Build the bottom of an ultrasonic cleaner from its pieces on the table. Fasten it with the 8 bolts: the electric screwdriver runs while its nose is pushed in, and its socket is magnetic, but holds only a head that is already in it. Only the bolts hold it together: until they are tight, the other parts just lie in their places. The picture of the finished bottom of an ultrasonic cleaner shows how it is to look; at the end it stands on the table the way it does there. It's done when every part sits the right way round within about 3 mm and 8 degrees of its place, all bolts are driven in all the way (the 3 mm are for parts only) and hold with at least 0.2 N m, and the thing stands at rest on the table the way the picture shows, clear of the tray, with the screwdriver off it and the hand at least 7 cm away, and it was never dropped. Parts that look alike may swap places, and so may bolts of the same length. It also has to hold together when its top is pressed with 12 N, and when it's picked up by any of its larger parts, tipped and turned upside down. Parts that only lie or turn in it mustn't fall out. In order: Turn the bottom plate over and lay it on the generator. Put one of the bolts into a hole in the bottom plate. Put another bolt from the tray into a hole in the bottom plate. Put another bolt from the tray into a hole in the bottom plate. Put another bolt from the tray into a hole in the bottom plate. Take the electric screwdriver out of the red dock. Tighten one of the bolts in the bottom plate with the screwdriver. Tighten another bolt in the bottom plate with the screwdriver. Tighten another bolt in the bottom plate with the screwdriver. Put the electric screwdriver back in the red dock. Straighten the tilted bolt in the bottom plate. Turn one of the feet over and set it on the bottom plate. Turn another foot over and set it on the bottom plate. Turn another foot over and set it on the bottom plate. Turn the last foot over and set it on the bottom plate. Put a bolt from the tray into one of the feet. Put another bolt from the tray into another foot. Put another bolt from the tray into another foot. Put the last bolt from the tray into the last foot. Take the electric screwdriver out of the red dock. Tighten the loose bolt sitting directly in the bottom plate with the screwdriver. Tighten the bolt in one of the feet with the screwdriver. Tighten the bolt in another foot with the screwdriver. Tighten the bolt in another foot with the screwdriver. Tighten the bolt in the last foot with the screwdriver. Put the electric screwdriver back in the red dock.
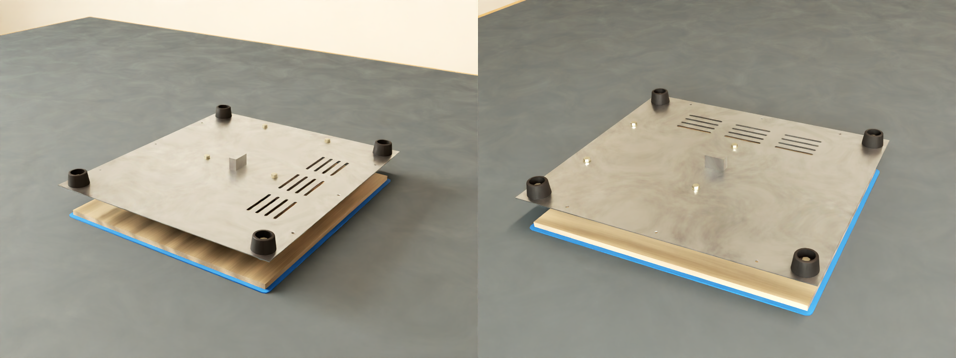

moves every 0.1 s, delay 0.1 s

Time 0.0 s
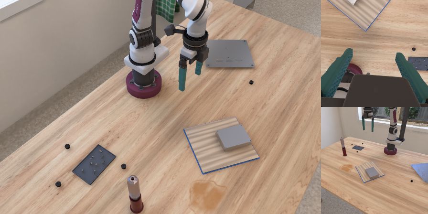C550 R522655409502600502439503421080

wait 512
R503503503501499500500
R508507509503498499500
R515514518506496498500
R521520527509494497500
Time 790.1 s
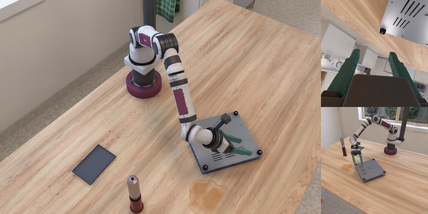C550 R572710384581557512467527591054

R455478481486488514500
R455477482486489514500
R455476482486489515500
R455477481486489515500
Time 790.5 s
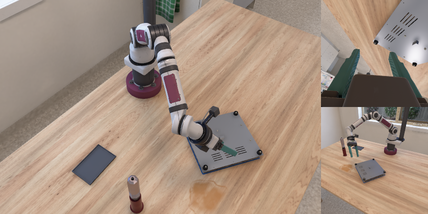C550 R554701377567574511448536577054

R455479480486489515500
R454479478486489515500
R454479478486489516500
R453478478487489516500
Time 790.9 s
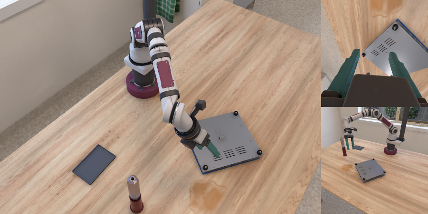C550 R535692369549587504430537561054

R453478479487489515500
R453480478487489515500
R452483477487489515500
R451487476488488516500
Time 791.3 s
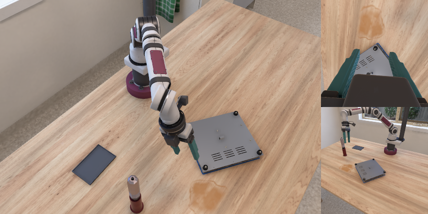C550 R516683360530595493415530542054

R451490475489488515500
R451493473490487514500
R452496472491487513500
R454500474493487513500
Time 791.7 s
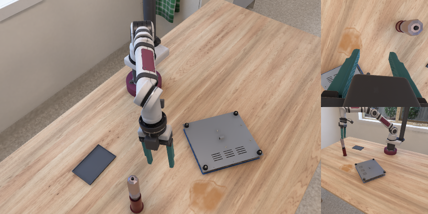C550 R496679350514597482404518523054

R457503477494488512500
R463505482495490509500
R475507489497493506500
R486508494498495504500
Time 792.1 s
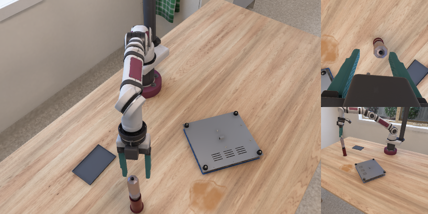C550 R479680342503597477400505505054

R494505497
hold
hold
hold
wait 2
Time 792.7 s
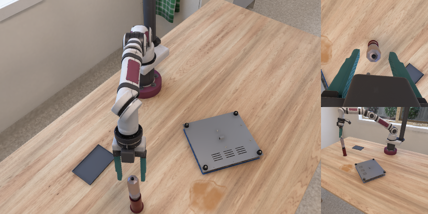C550 R478682341502597476400503503054

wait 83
R500503500
R500510500
R500519500
R500526501
R501530502
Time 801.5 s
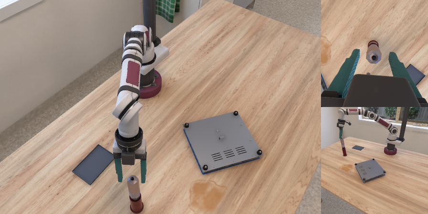C550 R478686341502597476400503503054

R501531502
R500530501
R500529501
R500528501
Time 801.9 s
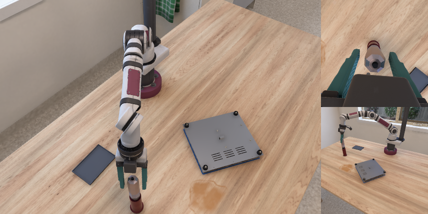C550 R478698341502597476400503503054

R500524500
R500518499
R500509499
hold
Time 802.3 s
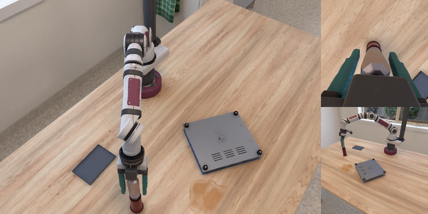C550 R478708341502597476400503503054

hold
R500500500500500500460
R500500500500500500460
R500500500500500500460
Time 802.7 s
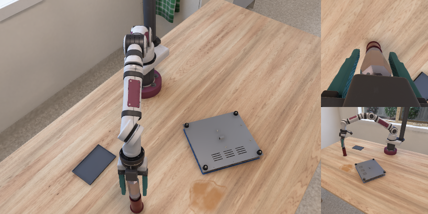C550 R478709341502597476400503503052

R500500500500500500463
R500500500
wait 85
R500495500
R501487500
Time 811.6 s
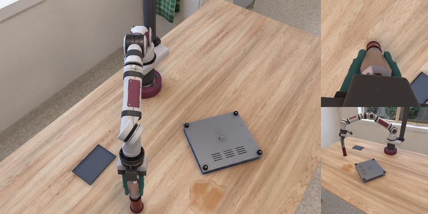C550 R478709341502597476400503504033

R501474499
R501464499
R500458500
R499457500
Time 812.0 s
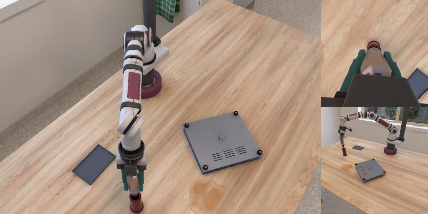C550 R478698341502597476400503503033

R499457500
R499457500
R508463505501498501500
R522476515503494501500
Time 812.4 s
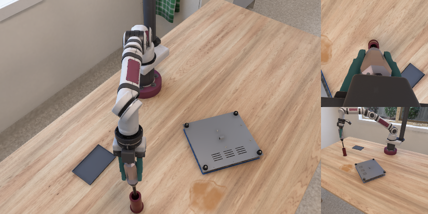C550 R479679342502597476400503502033

R534490524504491501500
R540500531504489501500
R541506536503489501500
R540508539503489500500
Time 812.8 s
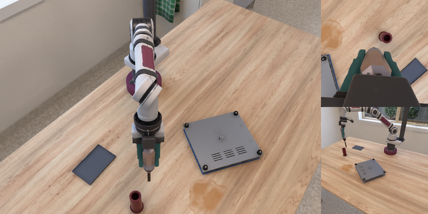C550 R492678351503598480400501490033

R539508540503489500500
R539508540502489500500
R539507539501490499500
R539505538501490499500
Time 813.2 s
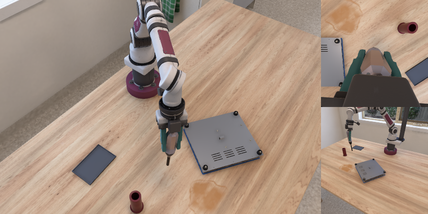C550 R508682367505598483403500475033

R539505538501489499500
R539507537501489499500
R539508537500489499500
R539508536500489499500
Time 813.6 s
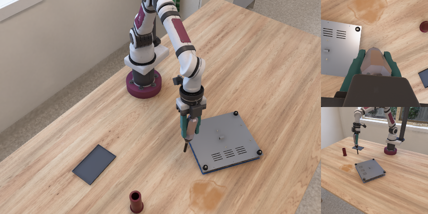C550 R524685381508598484408501462033

R540507536499489499500
R540506537499489498500
R539506538499489498500
R537507538499489498500
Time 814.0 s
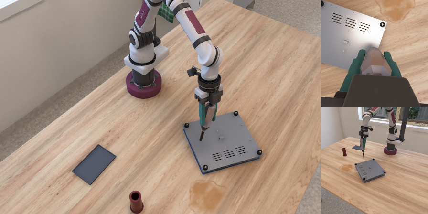C550 R540688396512598483415501448033

R536507537499489498500
R534506536499490498500
R528505531500491498500
R520506522500494498500
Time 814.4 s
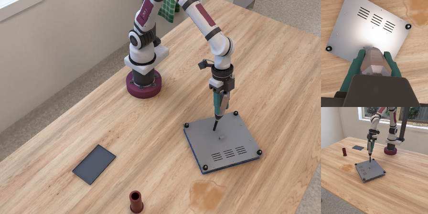C550 R555692412517597483424501435033

R512504513500496498500
hold
R501499501
R500499500
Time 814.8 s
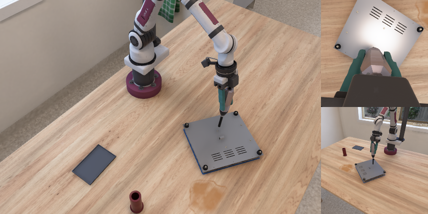C550 R558693415519597483426503432033

hold
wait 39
R499501500
R498504500
R498506501
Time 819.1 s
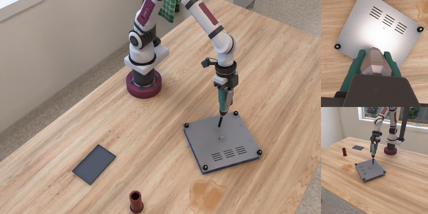C550 R558694415519597483426503432033

R499506501
R500506500
R500506500
R499505500
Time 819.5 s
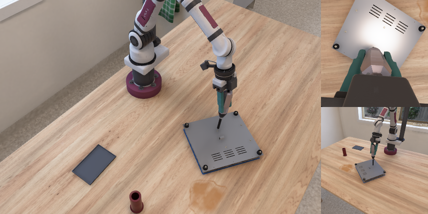C550 R558697415519597483426503432033

R500504500
R500504500
R500504500
hold
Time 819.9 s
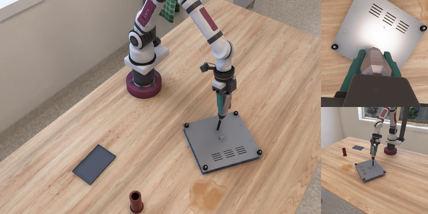C550 R558699415519597483426503432033

R500501501
hold
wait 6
R500500500
R500501500
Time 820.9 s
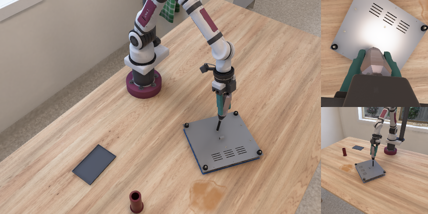C550 R558700415519597483426503432033

R499501500
R499501500
hold
R500500500
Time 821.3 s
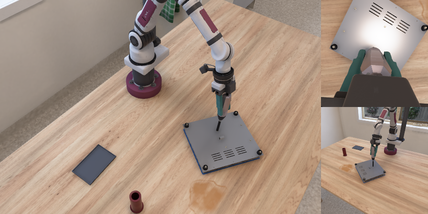C550 R558701415519597483426503432033

R500500500
R500501500
R500500500
hold
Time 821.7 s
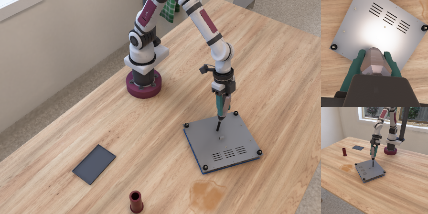C550 R558701415519597483426503432033

hold
hold
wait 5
R500500500
R501500501
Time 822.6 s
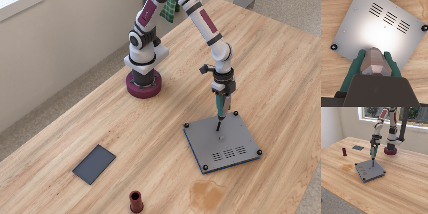C550 R558701415519597483426503432033

hold
R501499500
R500500500
hold
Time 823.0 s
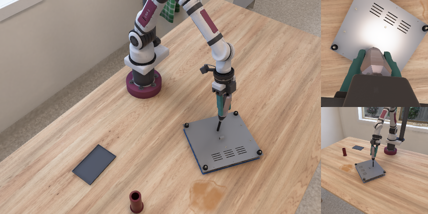C550 R558701415519597483426503432033

R500500500
hold
hold
hold
hold
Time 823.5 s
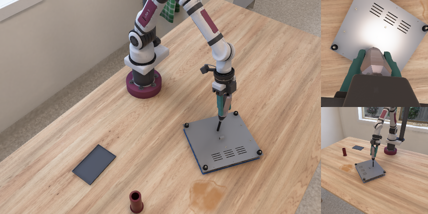C550 R558701415519597483426503432033

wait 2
R500501500
R500503500
hold
R500503500
R500503500
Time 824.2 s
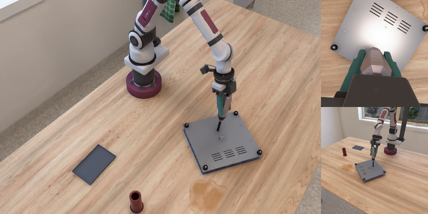C550 R558701415519597483426503432033

hold
R500503500
hold
R500503500
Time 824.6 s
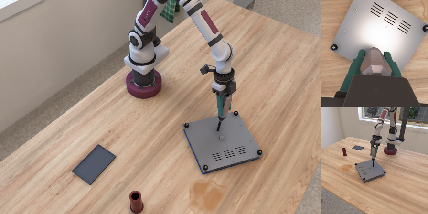C550 R558702415519597483426503432033

R500503500
R500504500
hold
hold
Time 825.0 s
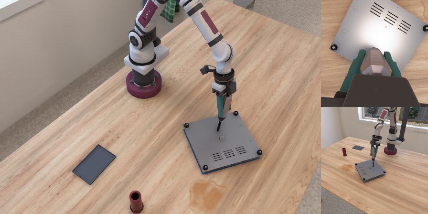C550 R558702415519597483426503432033

hold
hold
R500503500
hold
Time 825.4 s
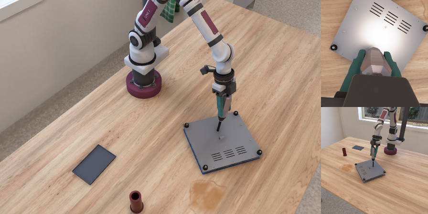C550 R558702415519597483426503432033

R500504500
hold
hold
hold
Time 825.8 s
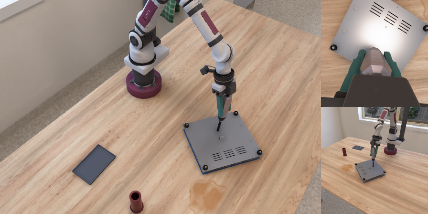C550 R558702415519597483426503432033

hold
hold
hold
hold
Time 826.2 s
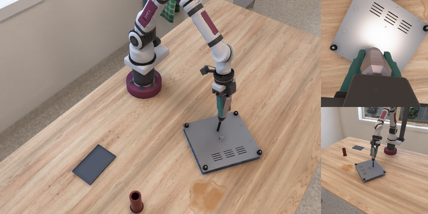C550 R558702415519597483426503432033

R500504500
hold
hold
hold
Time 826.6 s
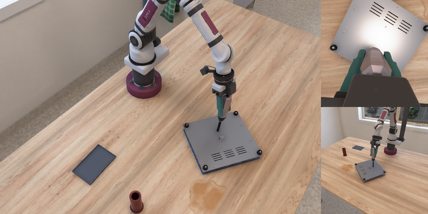C550 R558703415519597483426503432033

hold
R500504500
hold
hold
